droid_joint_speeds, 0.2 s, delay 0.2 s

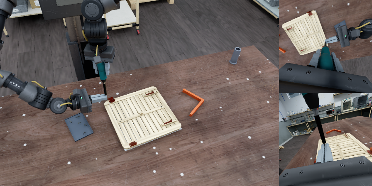R joints 51 31 -102 84 0 34 -136, 431 0 154, -8 98 -17, 100 9 0, 2. L joints 107 -1 -112 107 -64 10 -11, 432 10 317, 0 0 -100, -47 -88 0, 34. Torso joints 870. Base. Camera 1189 -86 1007, -63 22 -74, 32 95 1

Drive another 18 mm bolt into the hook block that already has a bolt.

[0.00, 0.00, 0.00, -0.01, 0.00, 0.00, 0.00, 0.98, 0.08, -0.05, -0.11, -0.01, 0.13, 0.08, -1.49, 1.00, 0.000, 0.000, 0.000, 0.00]
